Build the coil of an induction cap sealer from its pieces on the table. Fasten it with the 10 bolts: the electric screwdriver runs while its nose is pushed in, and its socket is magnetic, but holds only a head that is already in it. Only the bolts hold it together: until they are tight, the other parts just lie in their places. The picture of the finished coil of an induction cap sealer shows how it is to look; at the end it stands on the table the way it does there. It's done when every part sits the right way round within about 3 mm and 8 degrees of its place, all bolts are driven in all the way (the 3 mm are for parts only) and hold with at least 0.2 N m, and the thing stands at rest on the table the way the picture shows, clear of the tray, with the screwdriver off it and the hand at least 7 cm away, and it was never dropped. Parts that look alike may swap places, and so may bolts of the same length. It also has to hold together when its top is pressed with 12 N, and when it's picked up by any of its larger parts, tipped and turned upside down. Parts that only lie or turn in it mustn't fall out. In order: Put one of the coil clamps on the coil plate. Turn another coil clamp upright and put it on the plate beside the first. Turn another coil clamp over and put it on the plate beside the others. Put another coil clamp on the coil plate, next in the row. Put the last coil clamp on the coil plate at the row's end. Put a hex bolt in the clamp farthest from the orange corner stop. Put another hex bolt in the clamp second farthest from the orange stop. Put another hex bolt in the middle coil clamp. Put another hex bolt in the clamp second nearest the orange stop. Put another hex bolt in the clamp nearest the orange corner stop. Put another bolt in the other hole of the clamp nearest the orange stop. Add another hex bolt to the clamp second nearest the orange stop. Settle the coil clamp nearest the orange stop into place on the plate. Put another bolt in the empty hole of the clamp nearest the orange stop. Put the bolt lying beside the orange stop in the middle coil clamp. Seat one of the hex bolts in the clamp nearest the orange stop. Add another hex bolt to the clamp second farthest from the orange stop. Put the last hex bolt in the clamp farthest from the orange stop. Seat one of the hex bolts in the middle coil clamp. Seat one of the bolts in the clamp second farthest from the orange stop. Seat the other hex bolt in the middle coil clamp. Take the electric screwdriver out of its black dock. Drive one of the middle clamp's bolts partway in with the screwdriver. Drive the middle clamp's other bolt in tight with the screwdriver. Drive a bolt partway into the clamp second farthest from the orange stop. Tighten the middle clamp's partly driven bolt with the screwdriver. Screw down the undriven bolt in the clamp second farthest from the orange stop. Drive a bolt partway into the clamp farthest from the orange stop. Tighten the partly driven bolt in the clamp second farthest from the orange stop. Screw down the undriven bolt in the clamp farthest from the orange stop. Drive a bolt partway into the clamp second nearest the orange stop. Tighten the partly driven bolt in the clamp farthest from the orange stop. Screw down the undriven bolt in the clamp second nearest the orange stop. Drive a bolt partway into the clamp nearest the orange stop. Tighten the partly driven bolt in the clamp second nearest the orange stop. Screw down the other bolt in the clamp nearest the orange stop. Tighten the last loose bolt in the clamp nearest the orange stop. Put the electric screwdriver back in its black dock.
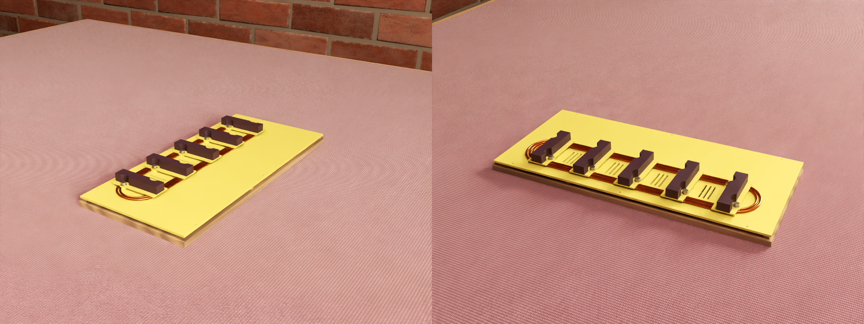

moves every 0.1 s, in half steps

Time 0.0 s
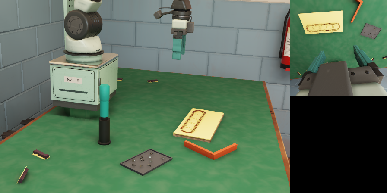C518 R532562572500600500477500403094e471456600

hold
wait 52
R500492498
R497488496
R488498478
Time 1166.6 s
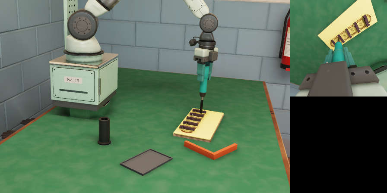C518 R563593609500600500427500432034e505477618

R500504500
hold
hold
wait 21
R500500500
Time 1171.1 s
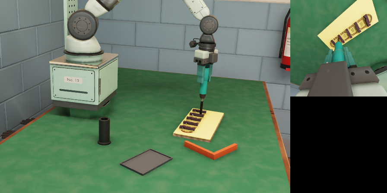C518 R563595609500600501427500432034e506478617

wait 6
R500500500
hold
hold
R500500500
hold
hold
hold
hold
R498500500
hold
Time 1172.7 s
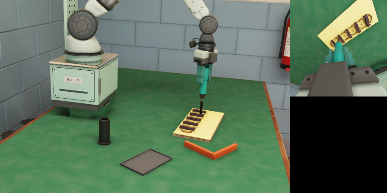C518 R563595609501600500427501432034e506478617

hold
hold
hold
hold
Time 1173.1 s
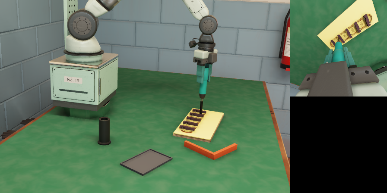C518 R563595609500600500427500432034e506478617

hold
R500498500
R500496500
R500494500
R500492500
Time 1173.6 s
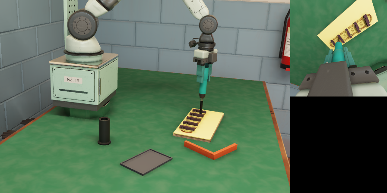C518 R563594609500600500427500432034e506478618

hold
R500494500
hold
R500494500
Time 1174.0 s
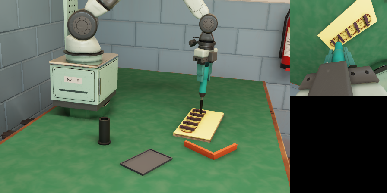C518 R563593609500600500427500432034e505477618

hold
R500494500
hold
hold
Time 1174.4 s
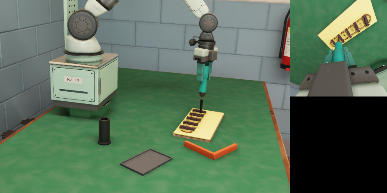C518 R563593609500600500427500432034e505477618

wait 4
R502498498
R505498495
R508498490
R508498488
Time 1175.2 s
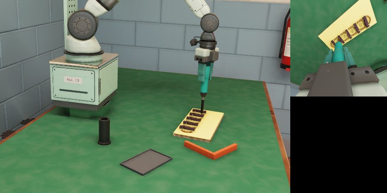C518 R564593607500600500427500432034e505477617

R508498488
R507498493
hold
hold
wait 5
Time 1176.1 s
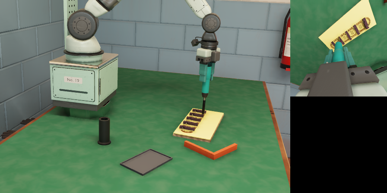C518 R565593606500600500427500432034e506478616

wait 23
R498498500
R497498505
R496498509
R493498516
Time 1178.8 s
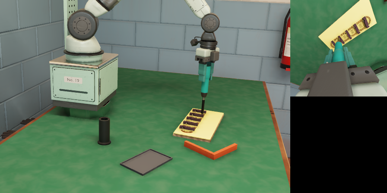C518 R564593607500600500427500432034e506478617

R493498516
R492498514
R494500509
R499504504
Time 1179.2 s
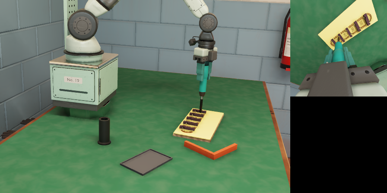C518 R563593610500600500427500432034e505477618

R500506500
R500504500
R500504500
hold
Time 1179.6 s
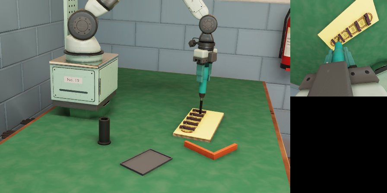C518 R563594610500600500427500432034e506478618

hold
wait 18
R500500500
hold
hold
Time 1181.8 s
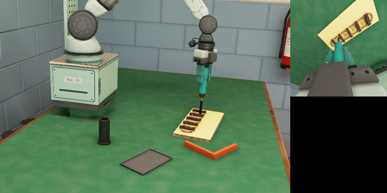C518 R563594610500600500427500432034e506478618

hold
hold
hold
hold
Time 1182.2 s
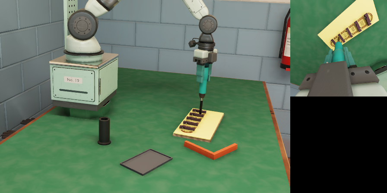C518 R563594610500600500427500432034e506478618

hold
R500500500
hold
hold
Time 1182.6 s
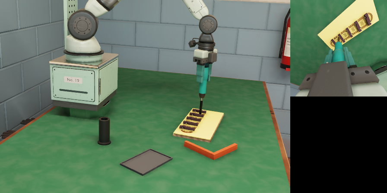C518 R563595610500600500427500432034e506478618

hold
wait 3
R500500498
hold
hold
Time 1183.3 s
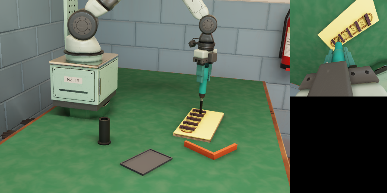C518 R563594610500600500427500432034e506478618

hold
hold
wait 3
R500500498
R502500498
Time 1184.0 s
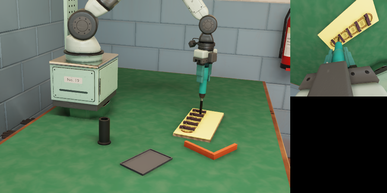C518 R563594610501600500427500432034e506478618

hold
hold
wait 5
R500498498
hold
